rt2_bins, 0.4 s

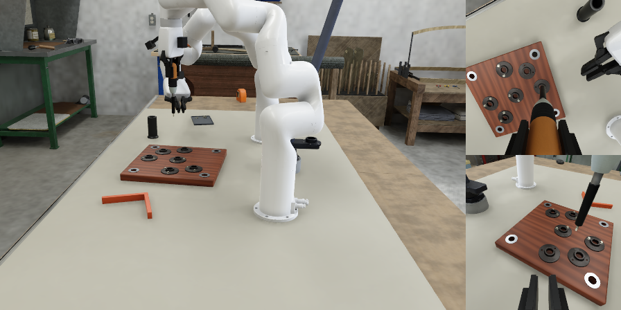R 410 -244 161, -30 81 -50, 92 39 7, 11. L 418 -121 324, 0 -1 -100, -41 -91 1, 31. Camera 164 1414 565, 2 -94 -34, -100 -3 2

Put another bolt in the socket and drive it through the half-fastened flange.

0 120 73 118 98 90 166 225 161 154 81 128 130 128 199
